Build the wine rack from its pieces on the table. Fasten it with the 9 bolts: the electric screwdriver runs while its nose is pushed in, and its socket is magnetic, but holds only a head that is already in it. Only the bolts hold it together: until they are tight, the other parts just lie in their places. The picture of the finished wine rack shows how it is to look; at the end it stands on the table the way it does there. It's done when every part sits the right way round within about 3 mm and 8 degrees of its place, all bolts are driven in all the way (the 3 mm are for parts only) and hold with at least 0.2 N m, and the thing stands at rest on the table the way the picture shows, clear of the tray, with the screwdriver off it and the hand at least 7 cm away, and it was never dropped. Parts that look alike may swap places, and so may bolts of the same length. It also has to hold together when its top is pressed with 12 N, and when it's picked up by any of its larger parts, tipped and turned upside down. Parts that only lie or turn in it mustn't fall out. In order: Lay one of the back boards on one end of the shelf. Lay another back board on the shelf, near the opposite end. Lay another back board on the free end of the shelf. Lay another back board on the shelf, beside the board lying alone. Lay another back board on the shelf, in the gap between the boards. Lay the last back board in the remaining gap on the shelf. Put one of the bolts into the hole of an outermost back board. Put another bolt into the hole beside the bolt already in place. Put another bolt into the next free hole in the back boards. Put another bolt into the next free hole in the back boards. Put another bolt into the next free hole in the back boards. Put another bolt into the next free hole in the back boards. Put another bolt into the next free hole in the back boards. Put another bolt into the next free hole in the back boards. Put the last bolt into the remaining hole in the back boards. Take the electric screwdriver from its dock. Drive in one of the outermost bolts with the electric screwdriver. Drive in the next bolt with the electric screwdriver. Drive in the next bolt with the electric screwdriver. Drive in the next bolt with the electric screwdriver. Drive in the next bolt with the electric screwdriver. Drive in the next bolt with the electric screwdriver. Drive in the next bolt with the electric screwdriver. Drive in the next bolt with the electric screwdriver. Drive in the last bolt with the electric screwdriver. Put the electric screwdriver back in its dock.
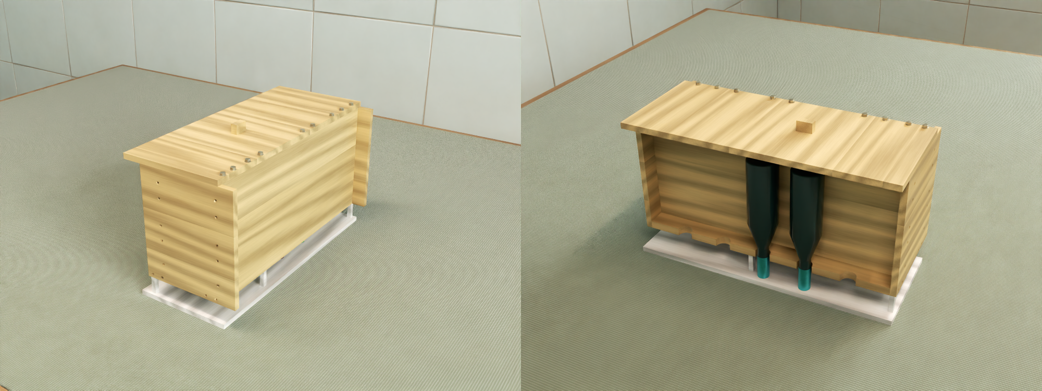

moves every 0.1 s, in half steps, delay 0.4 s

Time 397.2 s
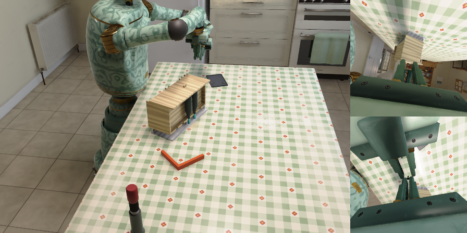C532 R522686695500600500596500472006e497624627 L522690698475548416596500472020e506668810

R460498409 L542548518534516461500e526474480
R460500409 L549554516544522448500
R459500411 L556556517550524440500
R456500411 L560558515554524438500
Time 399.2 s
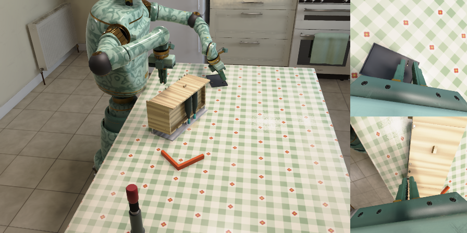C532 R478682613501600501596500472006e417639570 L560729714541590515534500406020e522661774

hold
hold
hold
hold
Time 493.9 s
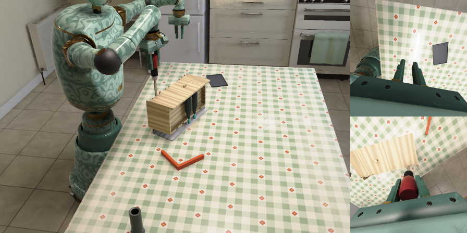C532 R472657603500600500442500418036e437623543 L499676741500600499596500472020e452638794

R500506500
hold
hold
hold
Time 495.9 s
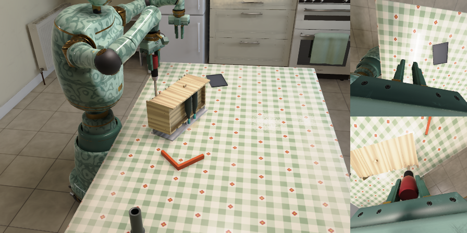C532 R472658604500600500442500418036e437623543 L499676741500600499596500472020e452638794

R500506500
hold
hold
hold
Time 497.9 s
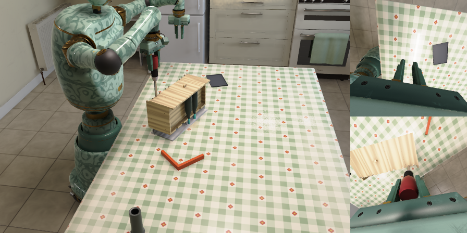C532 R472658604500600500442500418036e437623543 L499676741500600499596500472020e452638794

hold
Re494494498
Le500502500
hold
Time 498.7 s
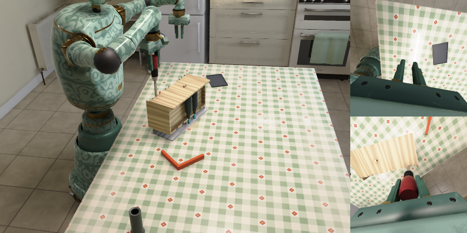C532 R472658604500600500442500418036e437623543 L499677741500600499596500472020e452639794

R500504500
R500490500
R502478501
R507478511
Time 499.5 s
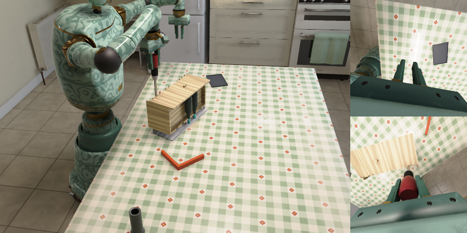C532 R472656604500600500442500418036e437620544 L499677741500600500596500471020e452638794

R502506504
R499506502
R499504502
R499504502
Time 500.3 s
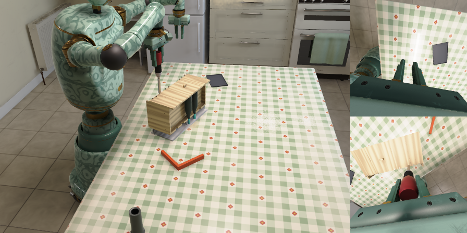C532 R476656609500600500442500418036e442621548 L499676741500600499596500471020e452638794

R500508500
hold
R500506500
hold
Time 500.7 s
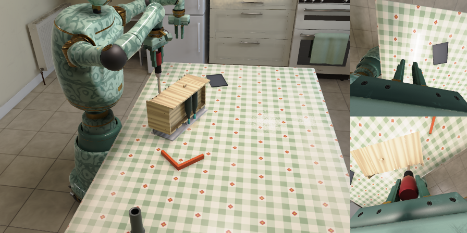C532 R475657609500600500442500418036e442621547 L499676741500600499596500472020e452638794

hold
hold
hold
hold
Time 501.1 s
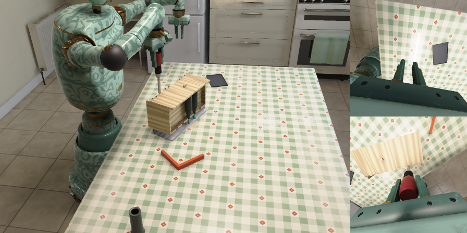C532 R476657609500600500442500418036e442621548 L499677741500600499596500472020e452638794

hold
hold
hold
hold
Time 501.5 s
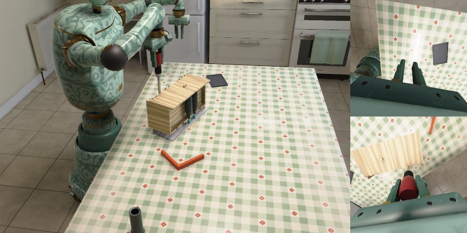C532 R476657609500600500442500418036e442621548 L499677741500600499596500471020e452638794

hold
hold
R500506500
hold
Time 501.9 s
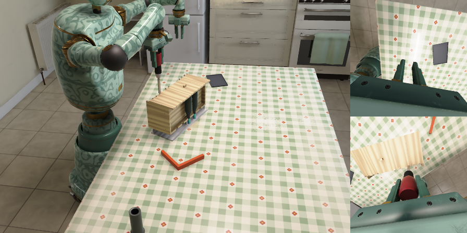C532 R476657609500600500442500418036e442621548 L499677741500600499596500471020e452638794

hold
hold
hold
R499506502
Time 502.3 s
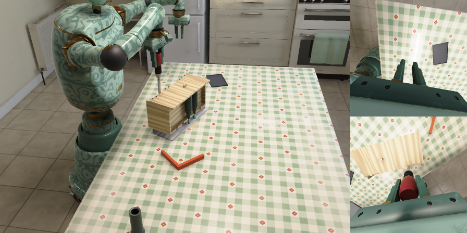C532 R476657609500600500442500418036e442621548 L499676741500600499596500472020e452638794

hold
R498506499
hold
hold
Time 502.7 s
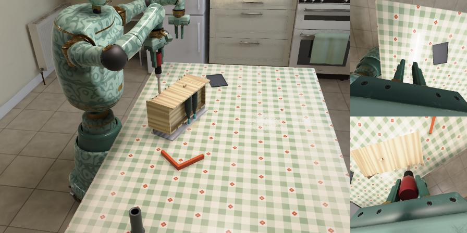C532 R476657609500600500442500418036e442621548 L499676741500600499596500472020e452638794

hold
R501504498
hold
R500506500
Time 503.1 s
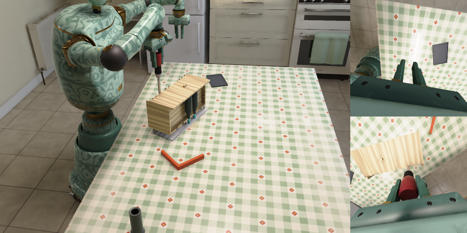C532 R475657609500600500442500418036e442621547 L499676741500600499596500472020e452638794

hold
hold
hold
hold
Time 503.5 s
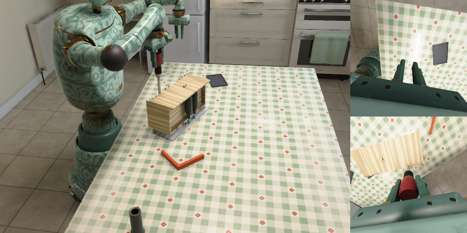C532 R476657609500600500442500418036e442621547 L499676741500600499596500472020e452638794

hold
R500506500
hold
hold
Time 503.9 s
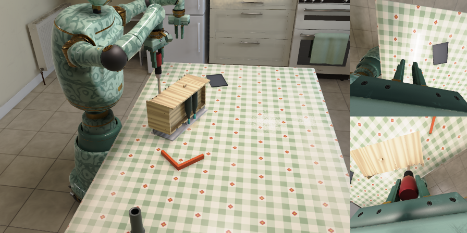C532 R476657609500600500442500418036e442621548 L499676741500600499596500472020e452638794

hold
hold
hold
R500506500
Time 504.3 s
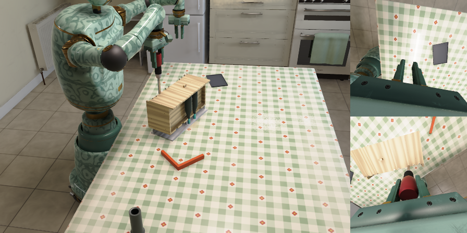C532 R476658609500600500442500418036e442621548 L499676741500600499596500471020e452638794

hold
hold
hold
hold
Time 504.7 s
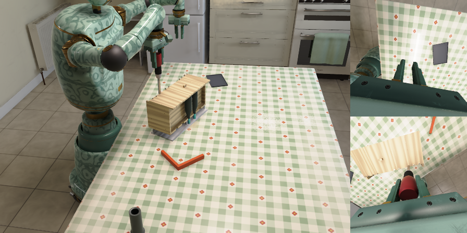C532 R476658609500600500442500418036e442622548 L499676741500600499596500471020e452638794

R498506499
hold
hold
hold
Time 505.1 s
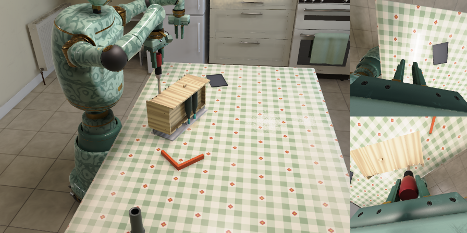C532 R476658609500600500442500418036e442622548 L499676741500600499596500472020e452638794

R500506500
hold
hold
hold
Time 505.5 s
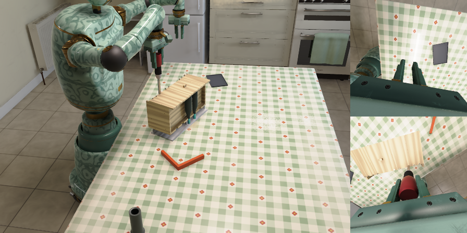C532 R475658609500600500443500418036e442622547 L499676741500600499596500472020e452638794

hold
hold
R500506500
hold
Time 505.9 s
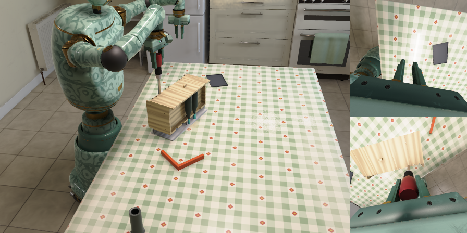C532 R476658609500600500443500418036e442622547 L499676741500600499596500472020e452638794

hold
hold
hold
hold
hold
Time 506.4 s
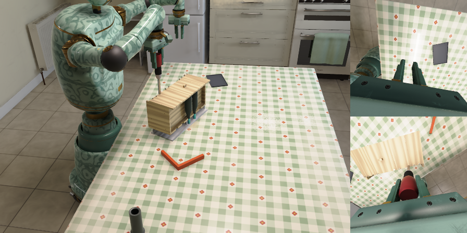C532 R476658609500600500443500418036e442622547 L499676741500600499596500471020e452638794

hold
hold
hold
hold
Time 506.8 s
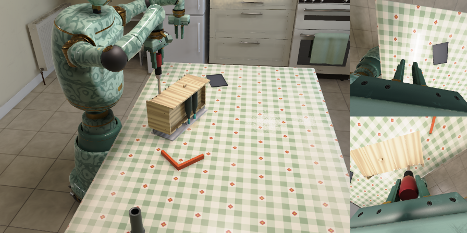C532 R476658609500600500443500418036e442622547 L499676741500600499596500472020e452638794

R500506500
hold
hold
hold
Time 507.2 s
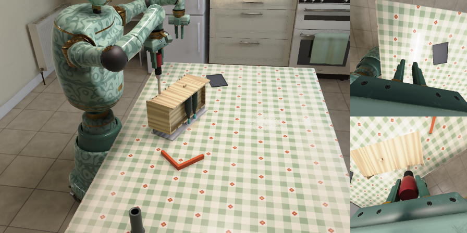C532 R476658609500600500443500418036e442622547 L499676741500600499596500472020e452638794

hold
hold
hold
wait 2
Re490484497
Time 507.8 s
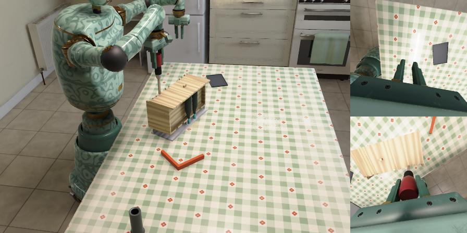C532 R476658609500600500442500418036e442622548 L499676741500600499596500472020e452638794

Le500500500
Re497496498
R500510500
hold
hold
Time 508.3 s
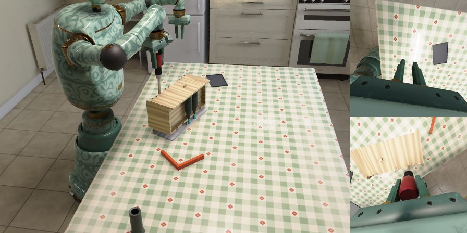C532 R475658609500600500442500418036e441620547 L499676741500600499596500471020e452637793

hold
R500506500
R500496500
R500482500
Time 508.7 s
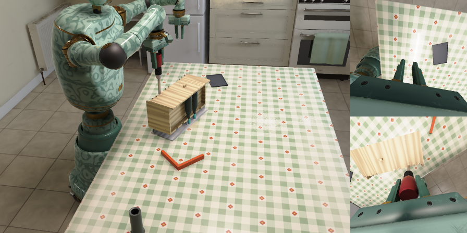C532 R475658609500600500443500418036e441619547 L499676741500600499596500472020e452639794

R505478509
R516478525
R521486537
R526494541
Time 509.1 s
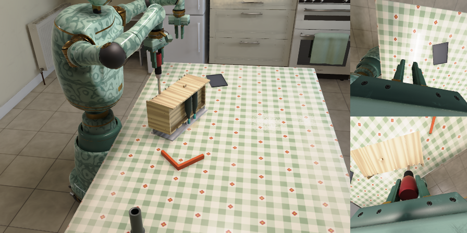C532 R476657609500600500442500418036e441618548 L499677741500600499596500472020e452639794

R521500532
R511504519
R504504508
R500504503
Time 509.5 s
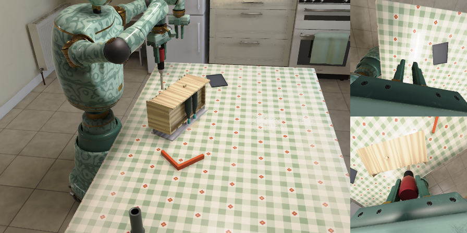C532 R480654616499600500443500418036e446616554 L499677741500600500596500472020e452639794

R498504499
R498504499
R500506500
R500506500
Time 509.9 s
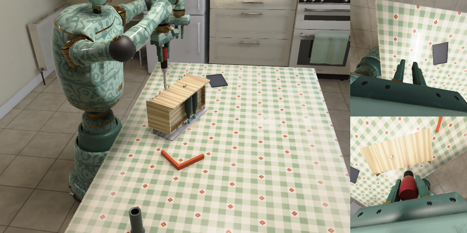C532 R482655618500600500442500418036e448617556 L499676741500600500596500471020e452639793

R500508500
R500508500
R500508500
hold
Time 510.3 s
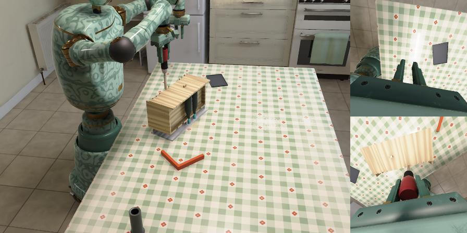C532 R482656618500600501442500418036e448617556 L499676741500600499596500472020e452639794

hold
hold
hold
hold
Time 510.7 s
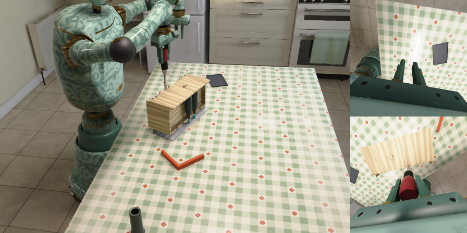C532 R482657618500600500442500418036e449618556 L499677741500600499596500472020e452639793

hold
hold
hold
hold
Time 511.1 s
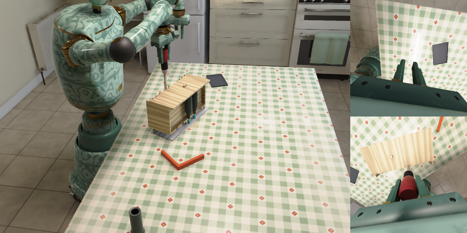C532 R482657618500600500442500418036e449618556 L499677741500600499596500471020e452639793

hold
hold
hold
R501506498
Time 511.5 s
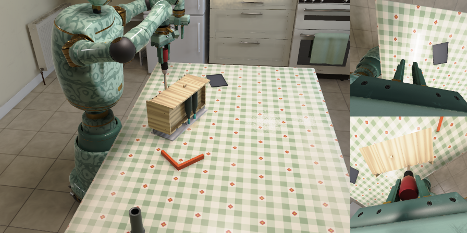C532 R482657618500600500442500418036e449618556 L499677741500600499596500471020e452639793

hold
R501506498500500500500
hold
R502506501
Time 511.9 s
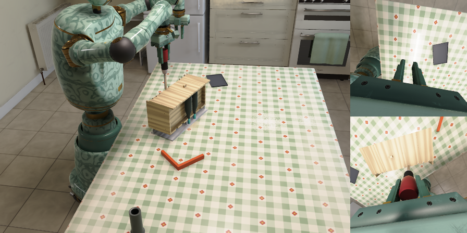C532 R482657618500600500442500418036e449618556 L499676741500600499596500471020e452639793

hold
R499504502
R498506499
hold
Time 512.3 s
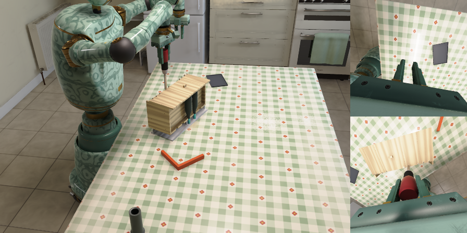C532 R482657618499600500442500418036e449618556 L499676741500600499596500471020e452639793

R500504497
R500504497
R500506497
hold
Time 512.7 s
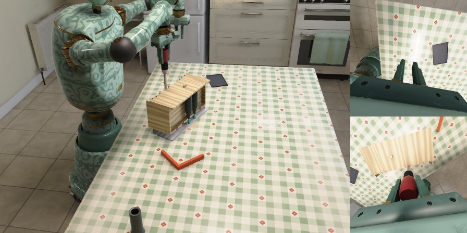C532 R482657618499600500442500418036e449618556 L499676741500600499596500471020e452639793

R500506500
hold
hold
hold
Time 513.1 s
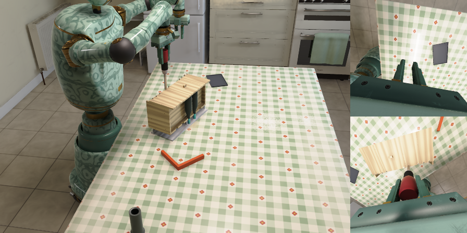C532 R482657618499600501442501418036e449618555 L499676741500600499596500472020e452639794

R500506500
hold
hold
hold
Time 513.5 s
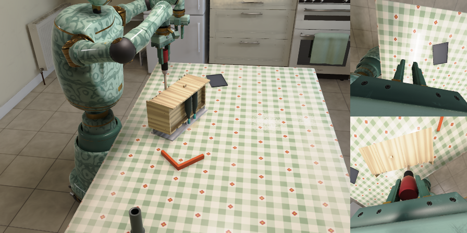C532 R482657618499600501442500418036e449618556 L499677741500600499596500471020e452639794

hold
hold
R500506500
hold
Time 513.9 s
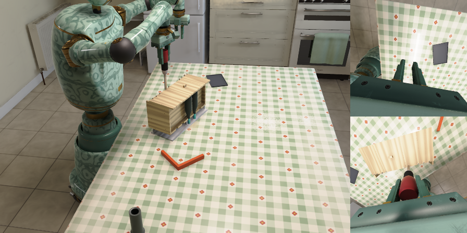C532 R482658618499600501442500418036e449618556 L499677741500600499596500471020e452639793

hold
hold
hold
R500506500
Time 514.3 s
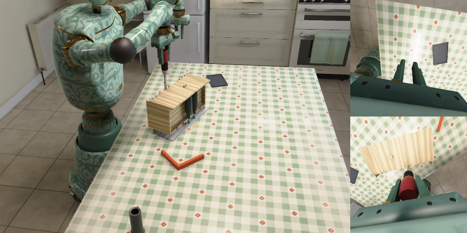C532 R482658618499600500442500418036e449618556 L499676741500600499596500471020e452639793

hold
hold
hold
hold
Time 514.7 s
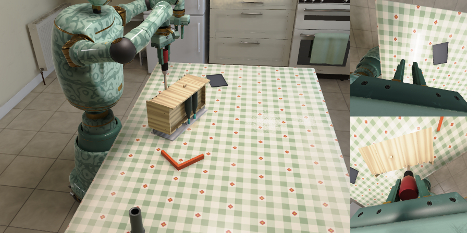C532 R482658618499600500442500418036e449618556 L499676741500600499596500471020e452639793

R500506497
hold
R500506500
hold
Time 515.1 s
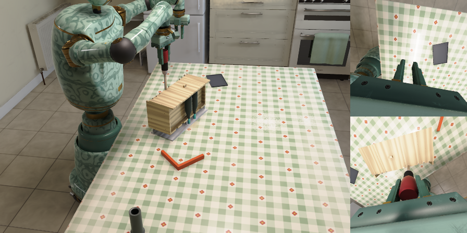C532 R482658618499600500442500418036e449618556 L499676741500600499596500471020e452639793

hold
hold
hold
hold
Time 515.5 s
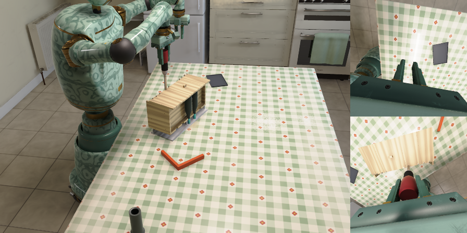C532 R482658618499600500443500418036e449618556 L499676741500600499596500472020e452639794

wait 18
Re490480497
Le500498500
R498506499e497494498
hold
hold
hold
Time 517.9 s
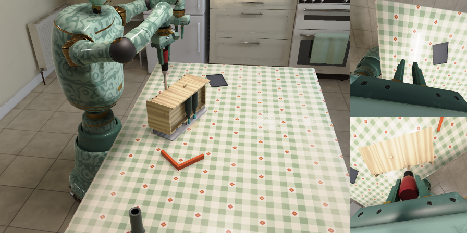C532 R482658618499600501442500418036e448616556 L499676741500600499596500471020e452637793

hold
hold
hold
R500502500
